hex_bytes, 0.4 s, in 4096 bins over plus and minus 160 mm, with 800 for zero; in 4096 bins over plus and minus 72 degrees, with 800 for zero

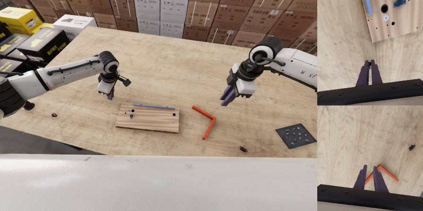R 305 484 319, 0 100 0, -10 0 -99, 22. L -264 559 397, -29 95 7, -22 0 -98, 8. Base. Camera 592, 0 86 52, 100 0 0

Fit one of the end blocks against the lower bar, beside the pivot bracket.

800800800800800800D47A238FE5987EEA97807F1F800800800
